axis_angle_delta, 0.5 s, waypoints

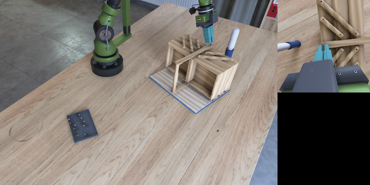R 431 238 961, 37 -9 -93, -23 -97 0, 6. Camera 708 -728 1533, -41 59 -69, 82 57 1

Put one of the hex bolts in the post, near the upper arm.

position: 0.0 0.0 -0.4; rotation: -0.66 -0.68 0.32 0.1; gripper: 0.0
